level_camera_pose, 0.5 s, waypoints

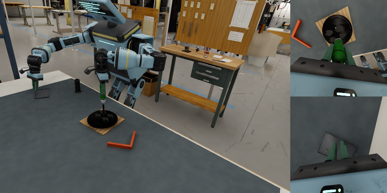R -752 651 1212, -7 98 -16, -90 0 43, 12. L -204 493 960, 1 100 1, -38 -1 92, 33. Base. Camera 1466, 4 47 88, 100 -10 0
R312663553493598484410500543012 L449623490501600501462499592033 B500500500

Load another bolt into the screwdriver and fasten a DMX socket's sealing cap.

L449624490501600500462500592000
